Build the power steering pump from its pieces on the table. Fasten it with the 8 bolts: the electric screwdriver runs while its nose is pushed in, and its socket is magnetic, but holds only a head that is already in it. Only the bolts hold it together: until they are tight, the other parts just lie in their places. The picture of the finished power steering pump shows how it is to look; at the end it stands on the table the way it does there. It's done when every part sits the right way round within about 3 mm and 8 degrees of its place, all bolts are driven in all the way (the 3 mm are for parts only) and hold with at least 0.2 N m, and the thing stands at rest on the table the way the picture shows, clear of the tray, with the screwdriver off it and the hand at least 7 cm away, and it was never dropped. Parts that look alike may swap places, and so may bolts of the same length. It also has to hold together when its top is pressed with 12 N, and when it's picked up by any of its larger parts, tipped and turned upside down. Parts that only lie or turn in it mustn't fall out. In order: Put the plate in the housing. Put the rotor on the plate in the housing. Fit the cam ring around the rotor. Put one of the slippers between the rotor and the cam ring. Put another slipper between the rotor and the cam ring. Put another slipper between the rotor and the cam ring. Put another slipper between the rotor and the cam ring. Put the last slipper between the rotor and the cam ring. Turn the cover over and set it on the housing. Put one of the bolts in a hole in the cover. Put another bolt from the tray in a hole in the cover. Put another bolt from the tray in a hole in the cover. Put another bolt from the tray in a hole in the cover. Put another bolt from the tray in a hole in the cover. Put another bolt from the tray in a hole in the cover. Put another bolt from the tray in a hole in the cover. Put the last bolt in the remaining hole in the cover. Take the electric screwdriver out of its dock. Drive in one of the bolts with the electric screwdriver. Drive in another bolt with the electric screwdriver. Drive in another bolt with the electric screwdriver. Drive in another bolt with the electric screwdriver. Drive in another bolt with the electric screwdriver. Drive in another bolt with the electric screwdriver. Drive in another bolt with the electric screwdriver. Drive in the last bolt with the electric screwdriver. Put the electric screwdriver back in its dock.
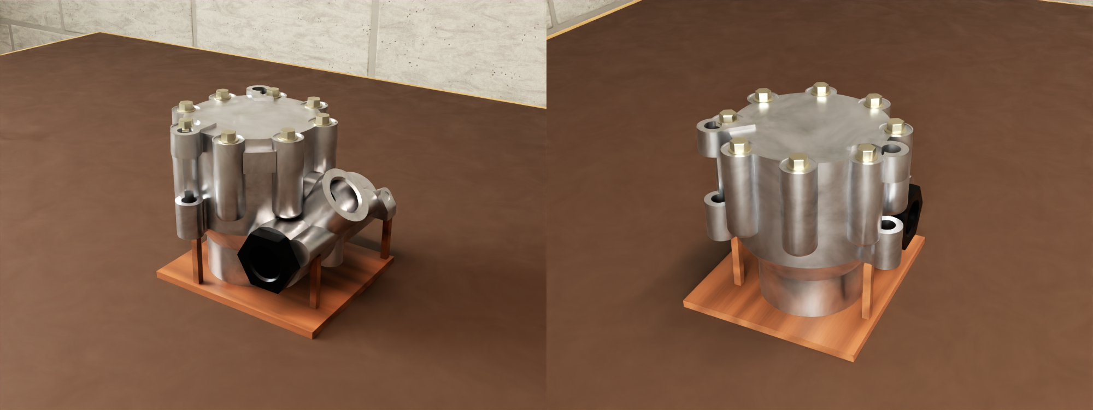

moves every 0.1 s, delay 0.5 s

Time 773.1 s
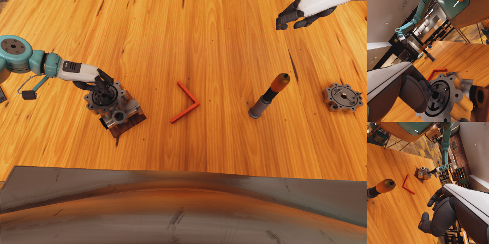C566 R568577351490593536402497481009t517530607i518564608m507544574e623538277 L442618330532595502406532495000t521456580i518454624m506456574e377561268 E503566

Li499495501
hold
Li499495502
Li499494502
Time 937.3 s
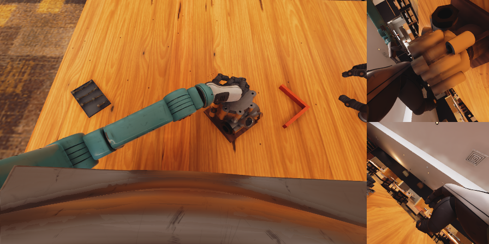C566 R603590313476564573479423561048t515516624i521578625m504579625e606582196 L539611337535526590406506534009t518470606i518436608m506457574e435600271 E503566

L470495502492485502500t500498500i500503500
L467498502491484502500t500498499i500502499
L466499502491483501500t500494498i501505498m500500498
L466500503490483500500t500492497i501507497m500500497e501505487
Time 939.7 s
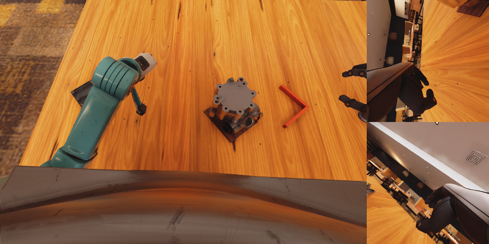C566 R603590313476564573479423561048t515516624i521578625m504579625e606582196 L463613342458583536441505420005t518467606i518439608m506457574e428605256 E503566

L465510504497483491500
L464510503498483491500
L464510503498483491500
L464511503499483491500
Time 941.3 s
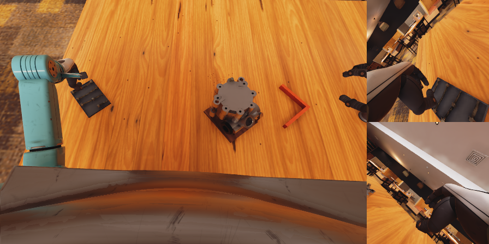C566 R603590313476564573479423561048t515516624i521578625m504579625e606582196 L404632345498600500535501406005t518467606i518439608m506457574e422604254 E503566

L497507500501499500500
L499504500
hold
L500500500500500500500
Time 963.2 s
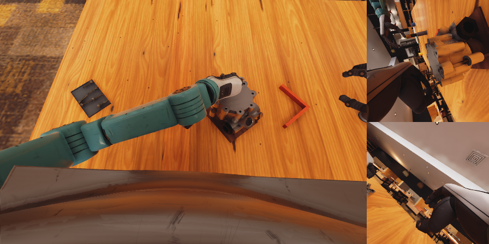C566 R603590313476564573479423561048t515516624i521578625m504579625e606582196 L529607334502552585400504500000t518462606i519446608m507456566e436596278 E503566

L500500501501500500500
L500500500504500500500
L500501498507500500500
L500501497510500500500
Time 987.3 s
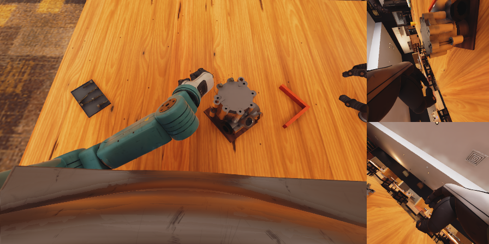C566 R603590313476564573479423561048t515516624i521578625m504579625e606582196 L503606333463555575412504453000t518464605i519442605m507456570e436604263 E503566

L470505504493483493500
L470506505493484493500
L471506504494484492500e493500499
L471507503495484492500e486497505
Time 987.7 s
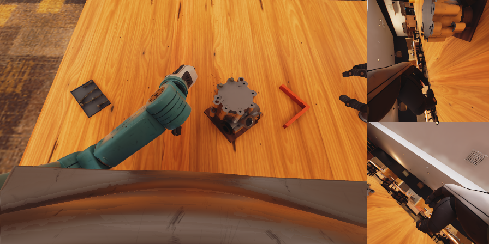C566 R603590313476564573479423561048t515516624i521578625m504579625e606582196 L490608334452567557426504433005t518468607i518438608m507456574e437605261 E503566

L470507504495484492500
L470507504495483491500e491499498
L470507503496483491500
L470508503497484491500
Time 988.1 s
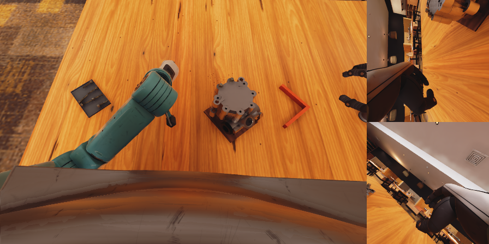C566 R603590313476564573479423561048t515516624i521578625m504579625e606582195 L478611335449577538444503417005t518468607i518438608m507456574e435604261 E503566

L470509503497484491500
L470509503498484490500
L471509503499484490500
L470510503499484490500
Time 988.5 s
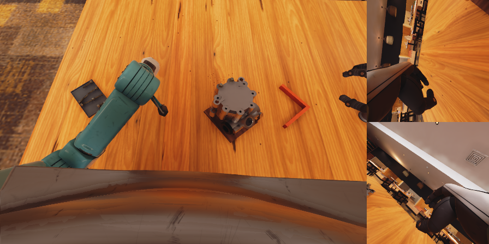C566 R603590313476564573479423561048t515516624i521578625m504579625e606582195 L465614335452586520466503406005t518468607i518438608m507456574e430604262 E503566

L470510503499484490500
L470511503500484491500
L470511503501484491500
L470512502501484491500
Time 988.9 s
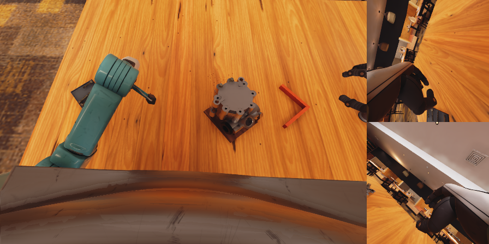C566 R603590313476564573479423561048t515516624i521578625m504579625e606582196 L453618336462592507489503401005t518468607i518438608m507456574e428604258 E503566

L471513502502484490500
L472514502503484490500
L472515501503484491500
L473516500504484491500
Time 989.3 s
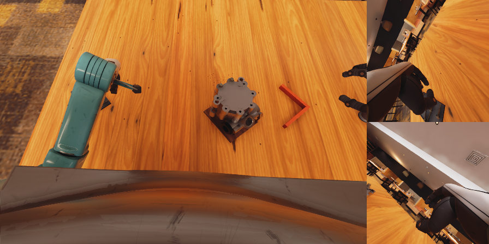C566 R603590313476564573479423561048t515516624i521578625m504579625e606582196 L441623337475597499513502401005t518468607i518438608m507456574e426605255 E503566

L474517500504484491500
L476518500504485492500e496501491
L480520501504486494500e489499492
L484519501504489495500
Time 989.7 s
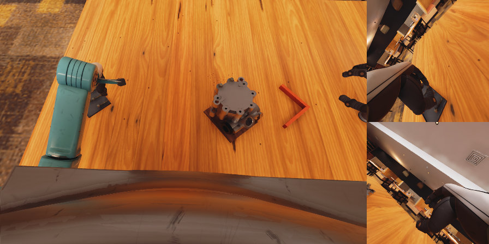C566 R603590313476564573479423561048t515516624i521578625m504579625e606582196 L429629338491600498536501407005t518468607i518438608m507456574e425606251 E503566

L489516500503493496500
L494512500502495498500
L497508500
L499505500
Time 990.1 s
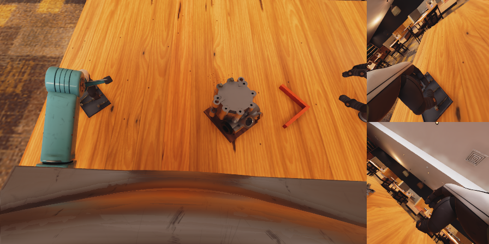C566 R603590313476564573479423561048t515516624i521578625m504579625e606582196 L419636338503600502556500417005t518468607i518438608m507456574e425606247 E503566

L500502500500500500500
hold
hold
L500500500
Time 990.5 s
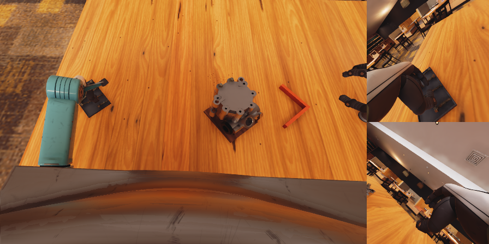C566 R603590313476564573479423561048t515516624i521578625m504579625e606582196 L415642338508599507564500423005t518468607i518438608m507456574e423606244 E503566

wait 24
L500502500
L500505500e497499499
L499510499500499500500
L499511499
L500510500500499500500
L500506500
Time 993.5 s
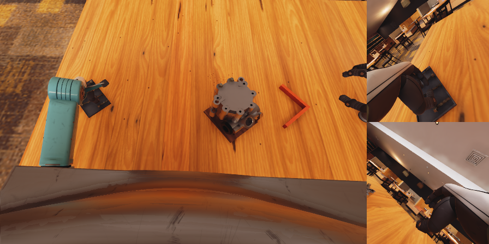C566 R603590313476564573479423561048t515516624i521578625m504579625e606582196 L415643338508599507564500423005t518468607i518438608m507456574e424606244 E503566

L500503500
hold
hold
hold
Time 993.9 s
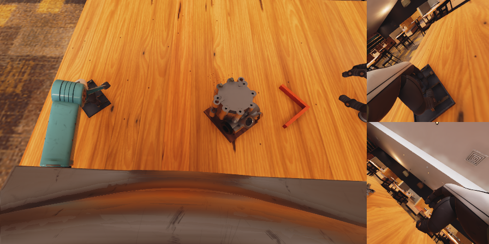C566 R603590313476564573479423561048t515516624i521578625m504579625e606582196 L415647338507599507565500424005t518468607i518438608m507456574e423606243 E503566

Lt499500500
hold
hold
Lt500501500
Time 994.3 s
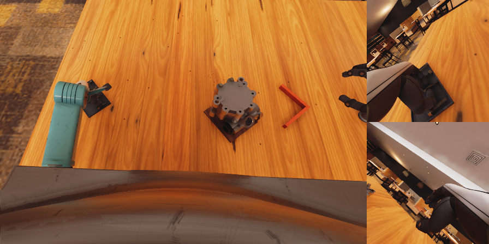C566 R603590313476564573479423561048t515516624i521578625m504579625e606582196 L415648338507599507565500424005t518467607i518438608m507456574e424607243 E503566

Lt500498500i500502500
L500501500t501495500i501505500
hold
L500501500t500497500i501505500
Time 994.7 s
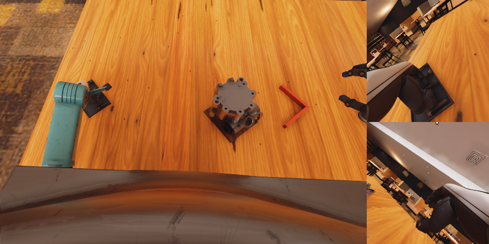C566 R603590313476564573479423561048t515516624i521578625m504579625e606582196 L415648338507599507565500424005t517467606i518438608m507456574e424607243 E503566

Li501505500
Li500505500
Lt500502499i500501499
Lt500500498i500501498m500500497
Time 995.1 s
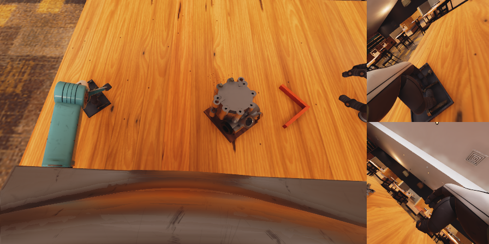C566 R603590313476564573479423561048t515516624i521578625m504579625e606582196 L415649338507599507565500424003t517466606i518440608m507456574e424607243 E503566

hold
Lt500496499i500503499m500500497
Lm500500497
Lm500500497
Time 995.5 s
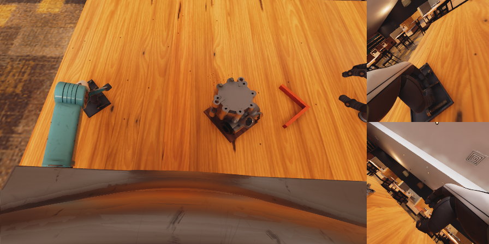C566 R603590313476564573479423561048t515516624i521578625m504579625e606582196 L415649338507599507565501424000t518463607i519446608m507456574e424607243 E503566

Lm500500497
Lm500500497
Lm500500497
Lt501497499
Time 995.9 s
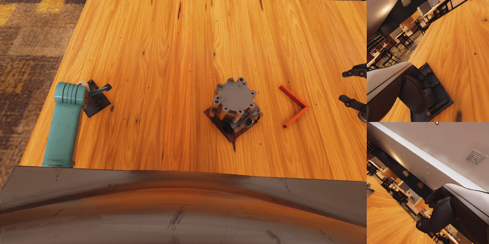C566 R603590313476564573479423561048t515516624i521578625m504579625e606582196 L415649338507599507565500424000t518464605i519446607m507456572e424607243 E503566

hold
hold
hold
hold
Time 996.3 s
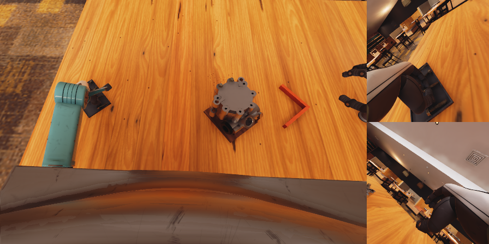C566 R603590313476564573479423561048t515516624i521578625m504579625e606582196 L415649338507599507565500424000t517463606i519446607m507456568e424607243 E503566

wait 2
Lt501498499
hold
L500498500
L501494500
L503489500499502501500t500497499
L506484500498504502500
L511478500498507503500
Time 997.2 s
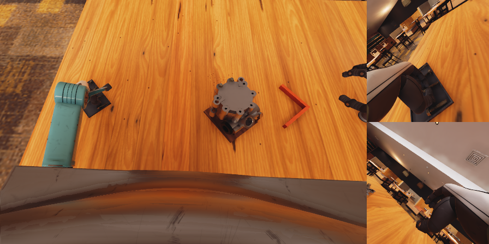C566 R603590313476564573479423561048t515516624i521578625m504579625e606582196 L415649338507599507565500424000t518463606i519446607m507456566e424607243 E503566

L516474500497510504500
L522473499497514506500i501503499
L527473499496516507500
L531475498496517508500
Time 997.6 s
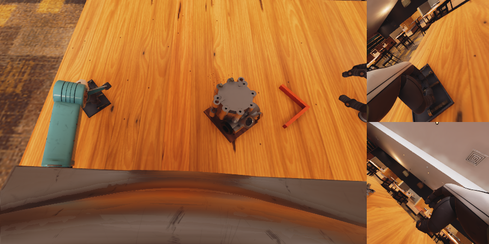C566 R603590313476564573479423561048t515516624i521578625m504579625e606582196 L415646338507600506564500424000t518463606i519446608m507456566e424607244 E503566

L534476498497517508500
L536478497497517508500
L537480498498517508500
L538482498498517508500
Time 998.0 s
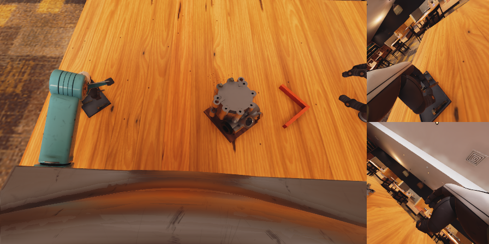C566 R603590313476564573479423561048t515516624i521578625m504579625e606582196 L421636338501600502553501415000t518463606i519446608m507456566e422606246 E503566

L538483497499517508500e505497516
L539484497500518508500
L538486497500518509500
L539487497500517509500
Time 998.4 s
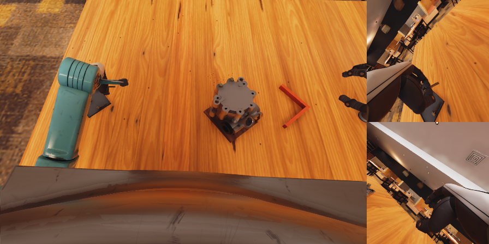C566 R603590313476564573479423561048t515516624i521578625m504579625e606582196 L435626337489599499531502405000t518463606i520446608m507456566e423605251 E503566

L540487496501517508500
L540488496502517508500
L539489496502517508500
L539490496503517508500t501497499
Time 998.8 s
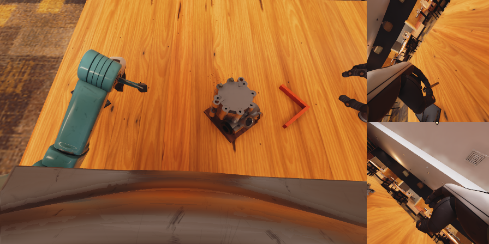C566 R603590313476564573479423561048t515516624i521578625m504579625e606582196 L450619336477597502505503400000t518463606i520446608m507456566e425604258 E503566

L540490495503518507500
L540490495504518507500
L540491496504517507500
L540492496505517507500
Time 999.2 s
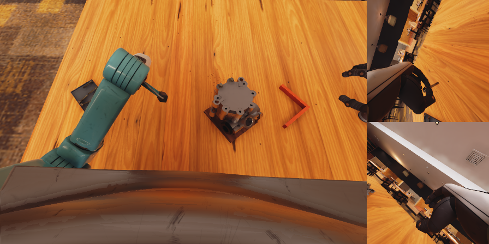C566 R603590313476564573479423561048t515516624i521578625m504579625e606582196 L467613335466593511480504402000t518463606i520446608m507456566e431603264 E503566

L539493496505517507500e512494512
L539494495505517506500
L539494496506518505500
L539494495507518505500
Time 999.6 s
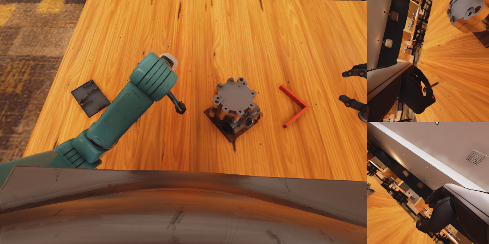C566 R603590313476564573479423561048t515516624i521578625m504579625e606582196 L483608333459588525455504411000t518463606i520446608m507456566e438602269 E503566

L539495495507518505500
L539496495507517505500
L538497495507517504500
L538497495508518503500e505488517
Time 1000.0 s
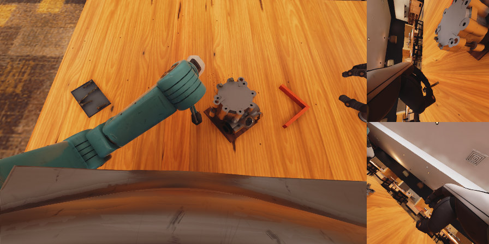C566 R603590313476564573479423561048t515516624i521578625m504579625e606582196 L500605332458581541435505424000t518463606i520446608m507456566e444599273 E503566

L538497495508518503500e502481526
L538499496508517503500e503477529
L538500496508517502500e505476527
L537502496507517501500e506475525
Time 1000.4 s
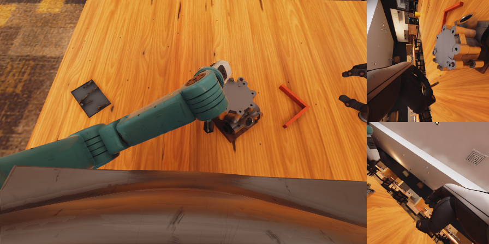C566 R603590313476564573479423561048t515516624i521578625m504579625e606582196 L517603331465573559417505444000t518463606i520446608m507456566e449597276 E503566

L534504496507517501500e507479518
L529506497506514500500
L524508498505511500500
L516509498503508500500
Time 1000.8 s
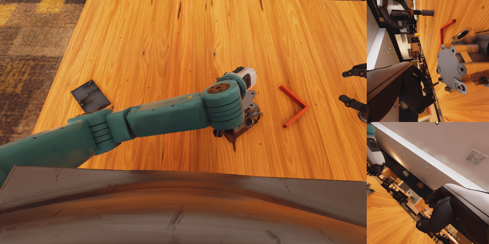C566 R603590313476564573479423561048t515516624i521578625m504579625e606582196 L534601330478563574406506467000t518463606i520446608m507456566e452590285 E503566

L510508499502506500500
L505506500
L502505500
hold
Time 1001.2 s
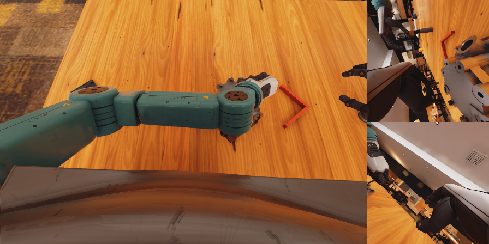C566 R603590313476564573479423561048t515516624i521578625m504579625e606582196 L549602328495554584401506490000t518463606i520446608m507456566e456582292 E503566

hold
hold
hold
hold
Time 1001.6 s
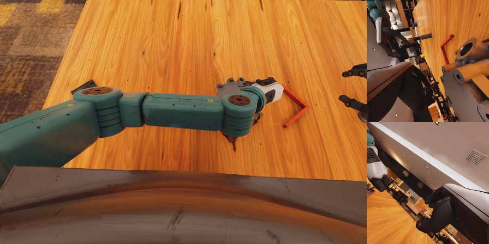C566 R603590313476564573479423561048t515516624i521578625m504579625e606582196 L554605328502551586400506499000t518463606i520447608m507456566e457582292 E503566

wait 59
L500501500
L500503500
L500504500501500499500
L500504500
L499504500
hold
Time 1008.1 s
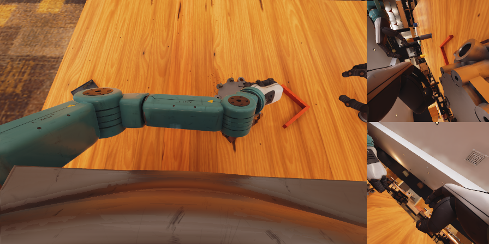C566 R603590313476564573479423561048t515516624i521578625m504579625e606582196 L554606328502551586400506499000t518463606i520446608m507456566e457582292 E503566

L500501501
L500501502
hold
L500500501502500500500
